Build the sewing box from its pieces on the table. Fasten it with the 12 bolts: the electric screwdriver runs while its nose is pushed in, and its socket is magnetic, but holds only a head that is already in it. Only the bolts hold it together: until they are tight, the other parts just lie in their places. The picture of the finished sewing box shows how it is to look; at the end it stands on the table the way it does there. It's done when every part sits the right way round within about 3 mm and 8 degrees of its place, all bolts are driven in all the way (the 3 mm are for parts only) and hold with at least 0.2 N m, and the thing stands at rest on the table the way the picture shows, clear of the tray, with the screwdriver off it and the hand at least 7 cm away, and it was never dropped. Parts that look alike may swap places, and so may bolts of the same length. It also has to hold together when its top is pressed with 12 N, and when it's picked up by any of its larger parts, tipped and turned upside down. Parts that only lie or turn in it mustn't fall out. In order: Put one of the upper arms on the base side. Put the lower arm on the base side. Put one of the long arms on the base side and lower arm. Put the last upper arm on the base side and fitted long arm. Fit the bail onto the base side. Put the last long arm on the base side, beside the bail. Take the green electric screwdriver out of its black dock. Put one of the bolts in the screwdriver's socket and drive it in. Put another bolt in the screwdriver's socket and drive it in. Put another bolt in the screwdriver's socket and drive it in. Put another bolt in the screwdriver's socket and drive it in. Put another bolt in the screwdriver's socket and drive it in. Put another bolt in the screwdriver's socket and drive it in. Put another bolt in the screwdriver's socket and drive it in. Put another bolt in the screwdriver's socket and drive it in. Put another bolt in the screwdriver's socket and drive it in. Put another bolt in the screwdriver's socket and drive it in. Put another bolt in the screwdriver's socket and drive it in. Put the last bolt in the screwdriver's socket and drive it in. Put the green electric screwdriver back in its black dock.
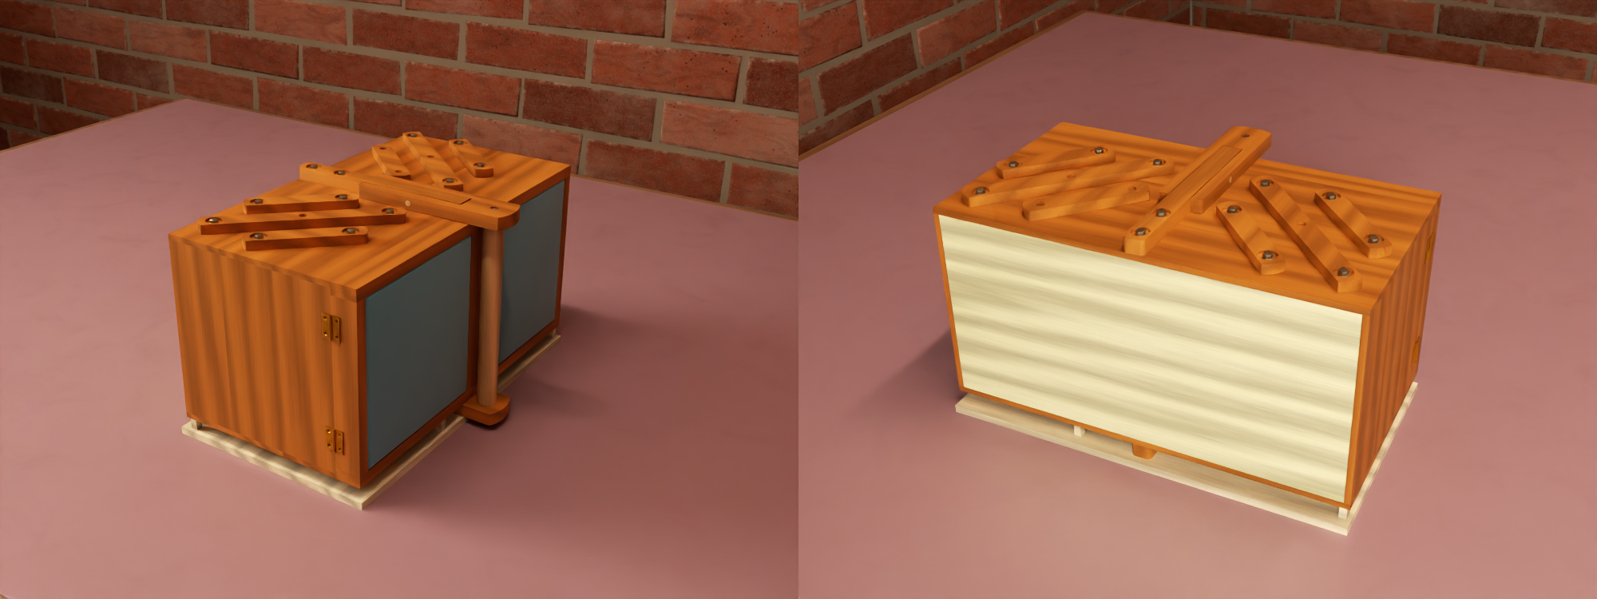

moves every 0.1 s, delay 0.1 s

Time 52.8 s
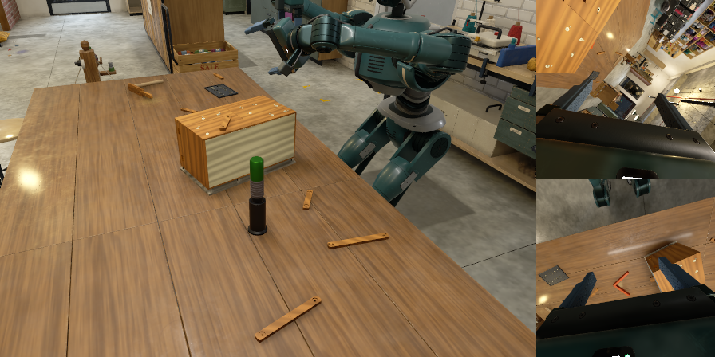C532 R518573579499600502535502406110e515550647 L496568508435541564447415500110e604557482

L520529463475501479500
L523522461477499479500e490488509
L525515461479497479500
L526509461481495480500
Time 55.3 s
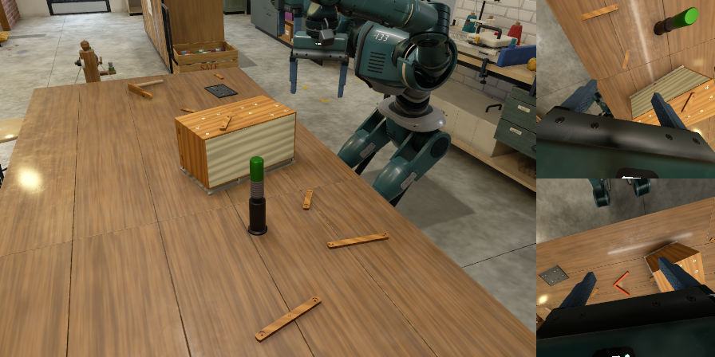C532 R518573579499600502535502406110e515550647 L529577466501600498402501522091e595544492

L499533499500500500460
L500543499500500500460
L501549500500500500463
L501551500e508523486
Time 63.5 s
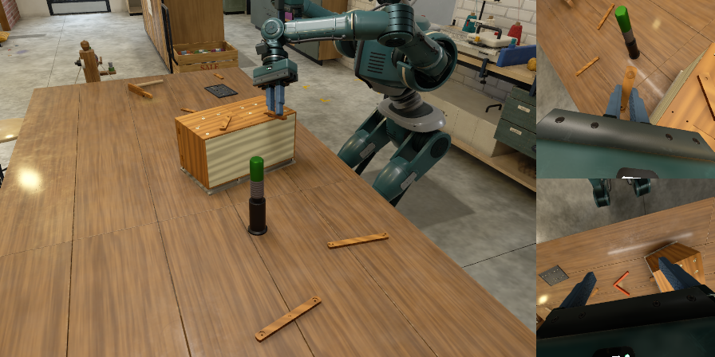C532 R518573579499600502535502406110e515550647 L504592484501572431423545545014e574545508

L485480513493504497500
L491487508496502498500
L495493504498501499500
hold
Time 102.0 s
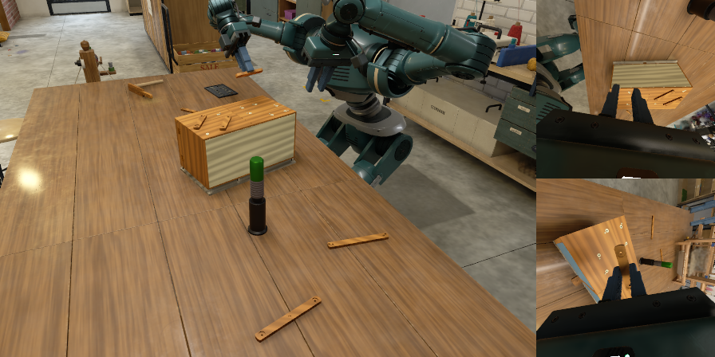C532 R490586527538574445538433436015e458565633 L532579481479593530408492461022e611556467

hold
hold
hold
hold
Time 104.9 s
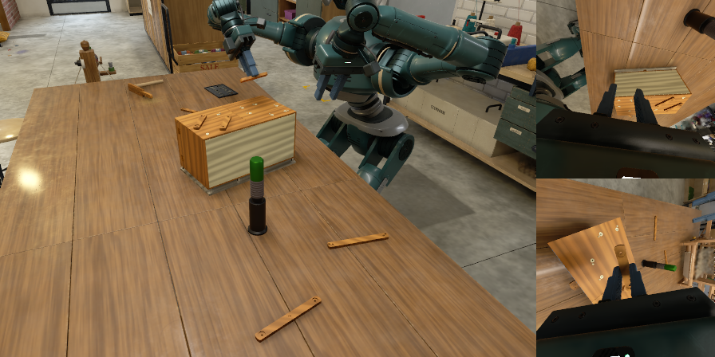C532 R492588523536579450536439429015e459563624 L536584476480594528406490466031e617559467

R504511493520515503500 L514537469489526503500
R502511493520516504500 L515538468488530503500
R502510493519517505500 L515537469488532503500
R503510493518518506500 L514535470489533503500
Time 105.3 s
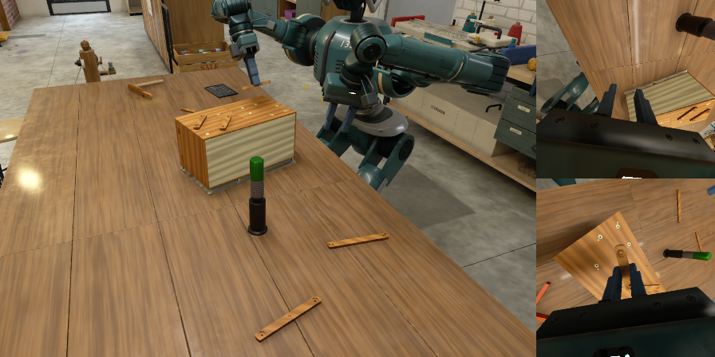C532 R493593519524592468520464409015e464554612 L542600462485597521402483505031e621566466

R503510493517518507500 L514534470489533502500e506509500
R503510491516518508500 L515535470489534501500
R503509491514516508500e525488468 L515535469490534500500
R503508493511513507500 L516536469491534499500
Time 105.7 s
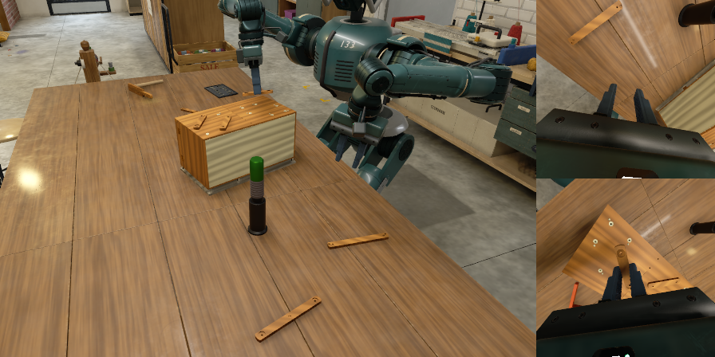C532 R494598516508599490496490401015e473547598 L549615448490599511417485554031e624571465

R503508494507509505500 L515535469491533499500
R503509495504505502500 L515536469492531499500
R502510495502502501500 L515535470494527498500
R502514495 L513530474496521498500
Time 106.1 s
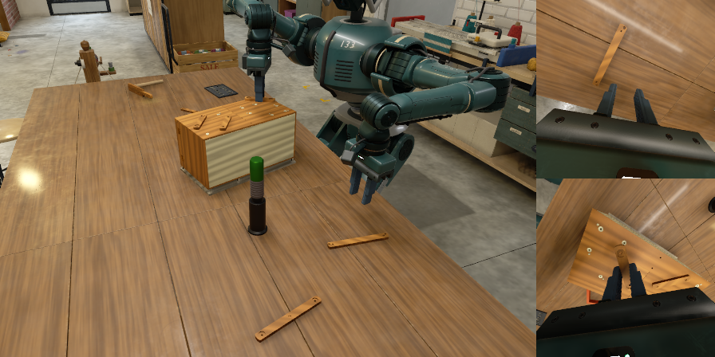C532 R495602513500600502481502402015e480546588 L556633432496600502457497590031e624576465

R502515496 L509523480497515498500
R501511498 L506516486497509499500
R501507500 L503509492498504500500
L502504497
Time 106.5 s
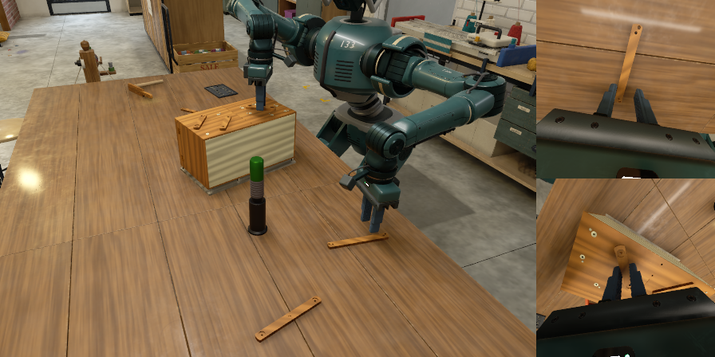C532 R496607511499600502481502402015e480548587 L559642424498600498476502597031e623578464

hold
L500500500500500500500
hold
hold
hold
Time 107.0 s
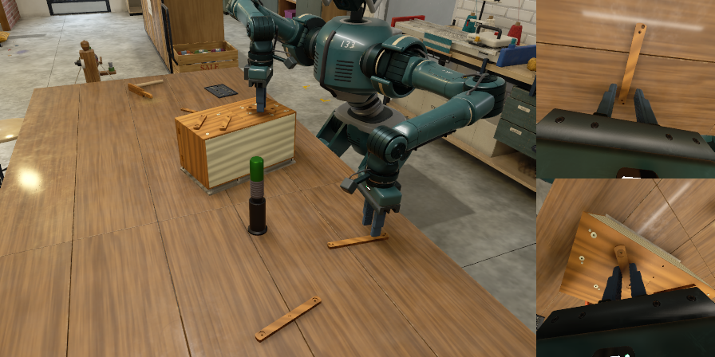C532 R496608512500600502481502402015e480548587 L559643424498600498476502597031e623578464

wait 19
R499501500
R499503500
R499504500
R499504500
R499504500
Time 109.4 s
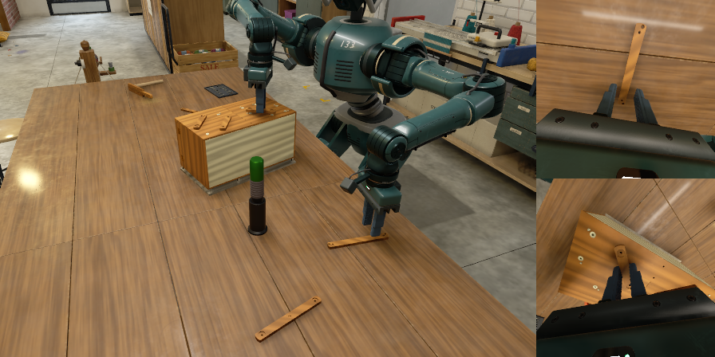C532 R496609512500600502481502402015e480549587 L559643424498600498476502597031e623578464

R500504500
R500504500
R500504500
R500500500
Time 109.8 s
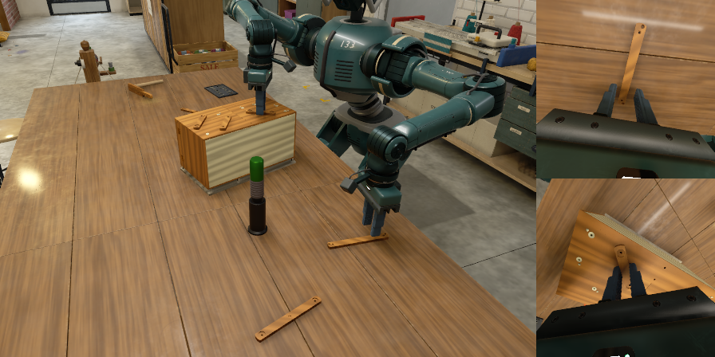C532 R496610512500600502481502402015e479549587 L559642424498600498476502597031e623578464

hold
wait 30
R499501500
R500502500
R500503500
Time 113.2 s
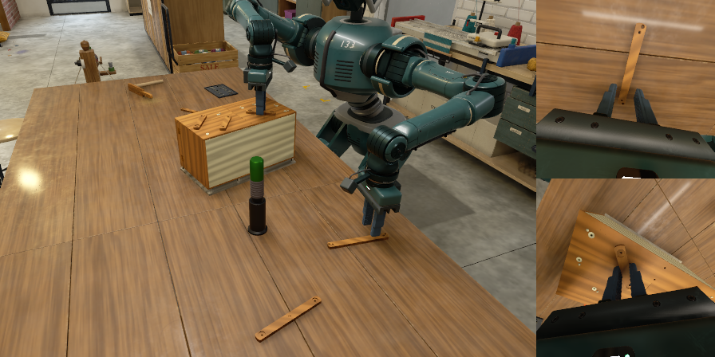C532 R496610512500600502481502402015e479549587 L559642424498600498476502597031e623578464

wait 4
R499502500
hold
R498502500
R498502499
R499503499
hold
R500502499
hold
R499502500
hold
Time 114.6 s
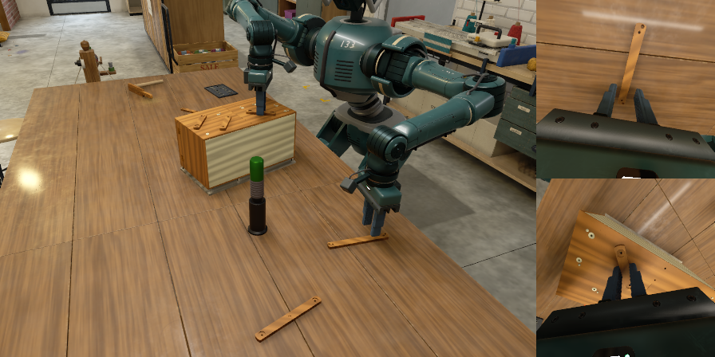C532 R496610512500600502482502402015e479550586 L560642424498600498476502597031e623578464

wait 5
Re486530497
hold
R499503500500500500500
hold
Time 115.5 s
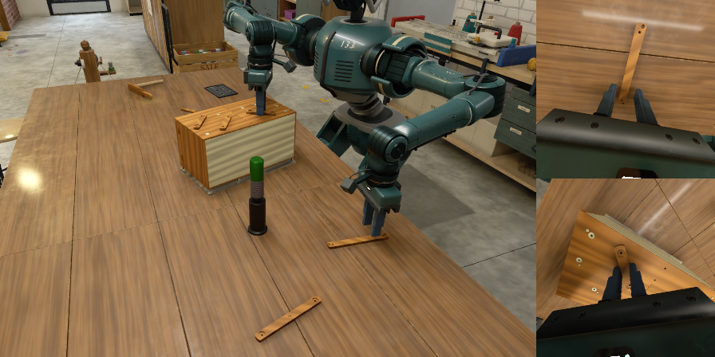C532 R496610512500600502482502402015e476557586 L559643424498600498476502597031e623578464

hold
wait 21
R499502500
R499501500500500500515
R499501500500500500508
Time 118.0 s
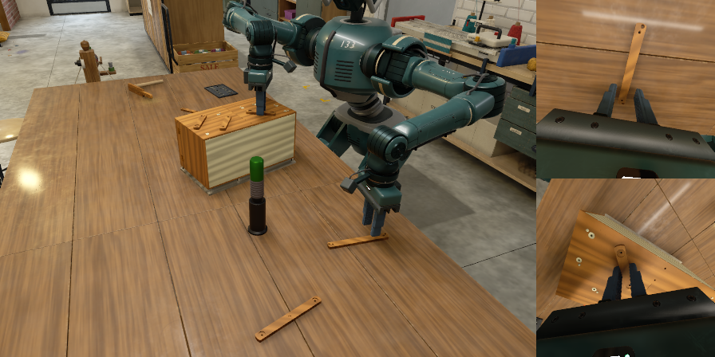C532 R496610512500600502482502402015e476557586 L560642424498600498476502597031e623578464

hold
hold
hold
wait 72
L500502500500500500495
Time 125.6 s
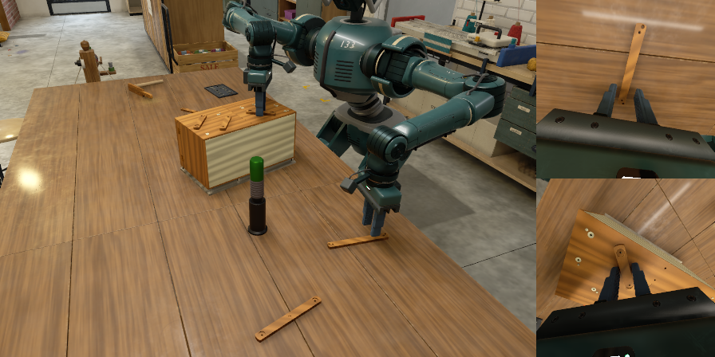C532 R495611512500600502482502402023e476557586 L559643424498600498476502597031e623578464

L500505500
L499510500
L499514500
L499515500
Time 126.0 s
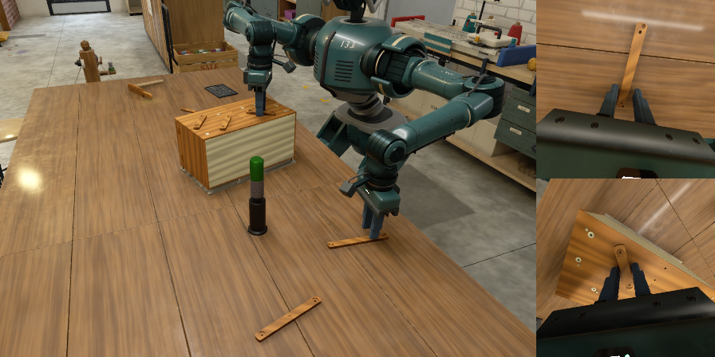C532 R495611512500600502482502402023e476557586 L559647424498600498476502597026e622579464

L499512500
L499509500
hold
hold
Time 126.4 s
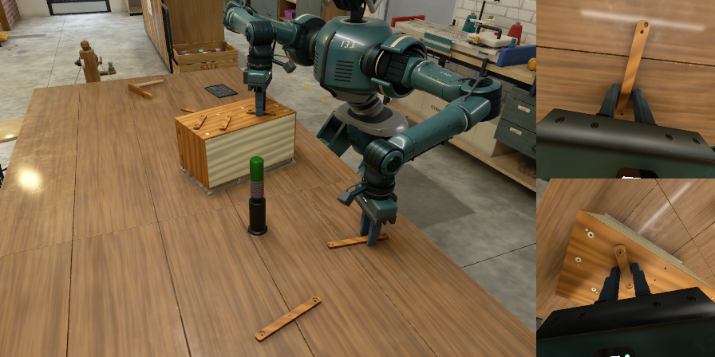C532 R495611512500600502482502402023e476557586 L559650424498600498476502597026e621580464

L500500500500500500473
hold
hold
hold
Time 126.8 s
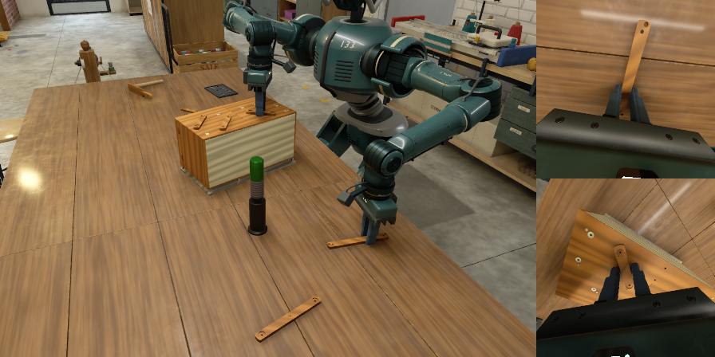C532 R495611512500600502482502402023e476557586 L559650424498600498476502597015e621580464

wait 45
R500499500 L500499500
R501496500 L500495500
R501490500 L500489500
R500481500 L497479504
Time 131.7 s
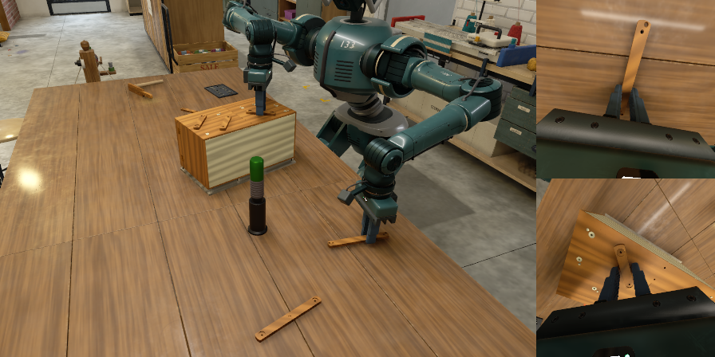C532 R496609512500600502482502402023e476557586 L559649424498600498476502597014e621580464

R498474501500500500511 L493472510
R496476505499501499500 L487472519502501501500
R493482508497503498500 L481474526504502503500
R492488508493506494500 L476475532506504505500
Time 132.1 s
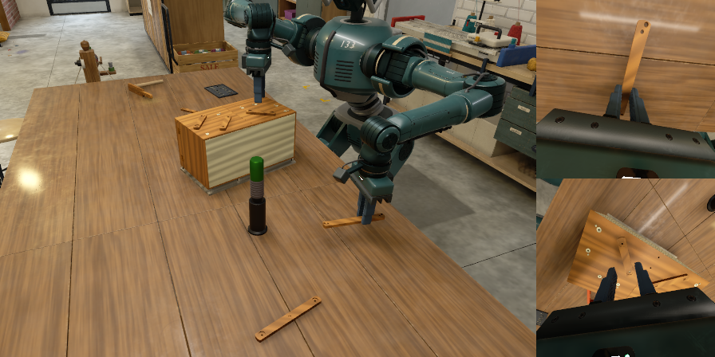C532 R494599513501600500480500402034e476552589 L553636431496600500478499597014e622577464

R492490507488510490500 L473475537508506506500e494491499
R492491507484514485500 L472475538510506507500
R492490507482517481500 L471473538510506508500
R493490506482517478500 L471473538511507510500
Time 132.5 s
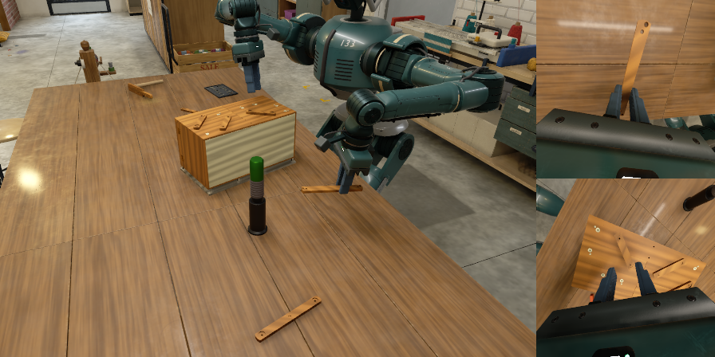C532 R490594516519595475459485410034e465556605 L541625448486598514487484598014e619574464

R494489505482517477500 L471472539511508511500
R494489505483516475500 L472472539511508512500
R494489506484514474500 L473471540511508512500e493494500
R494489506486513473500e492529536 L474471539512508513500
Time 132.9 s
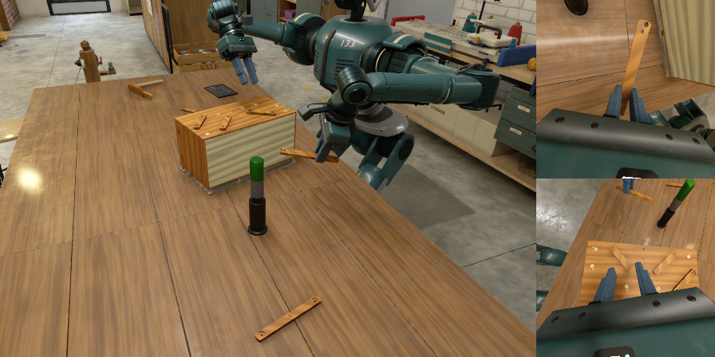C532 R488589518539576449436483425034e458565619 L530615462474592529501470595014e617573463

R495488505486511472500 L474471539512508514500
R494486505487510471500 L472471539511508515500
R493487507488508470500 L470472538511507515500e488496498
R492487508488506470500 L471471537511507515500
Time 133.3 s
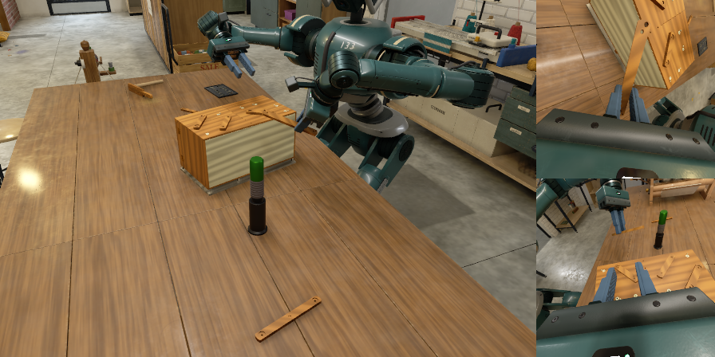C532 R484582521556538427420505441034e456582636 L516601482459576550523455587014e611571463

R492486508488505470500 L472470536510506515500
R492486509488503469500 L473471536509506515500
R491485510488501468500 L473470536509505515500
R489485511489499469500 L473471536509504514500e482498500
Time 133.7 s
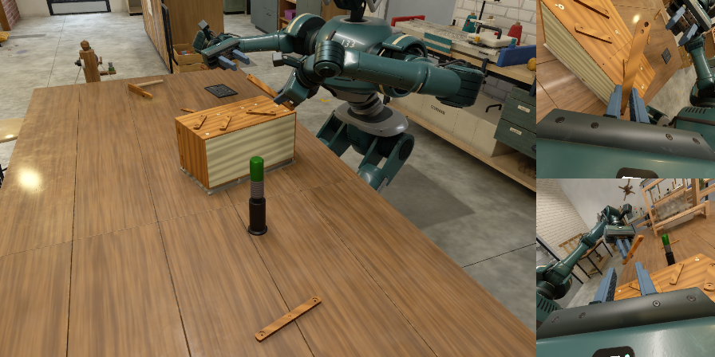C532 R481576524561502420423528442034e457594642 L505589496450560562539451578014e606571462

R489485512489497472500 L473471537508504513500
R491487511491497479500 L473471537507503513500
R494489508494498486500 L474473536506502512500
R499487501497498492500 L477476532505502509500
